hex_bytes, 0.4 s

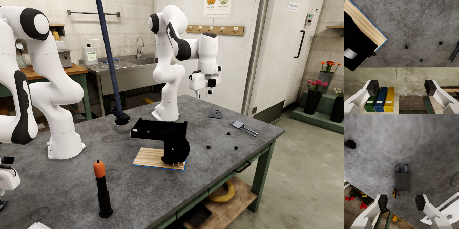R -634 557 556, -12 99 1, 99 12 -5, 49. L 170 322 995, 0 100 0, 76 0 65, 80. Camera 649, 1 41 91, 100 -2 0

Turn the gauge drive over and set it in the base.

7DD80699F800800800633800800800800800800000
